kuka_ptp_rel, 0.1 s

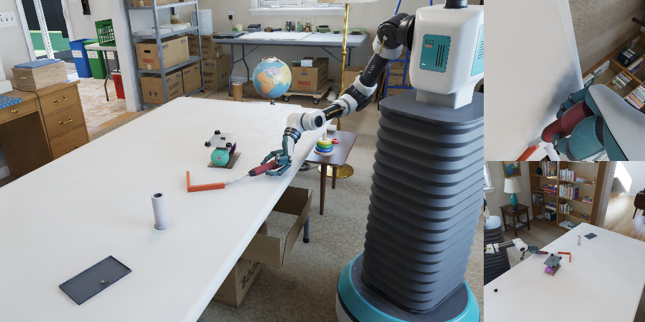R joints -14 32 108 45 -36 -130, 463 -358 38, 92 -26 -28, 5 81 -59, 23, tips 16 28 124, 24 65 125, 6 67 125, -10 43 56, -22 42 51. Torso joints 357. Base. Camera 1280 654 682, -52 -74 -43, -81 59 -4

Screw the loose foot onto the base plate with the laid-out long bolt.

PTP_REL {A1 0.52, A2 -0.01, A3 -0.40, A4 0.28, A5 -0.22, A6 -0.26}
GRIP(7.9)
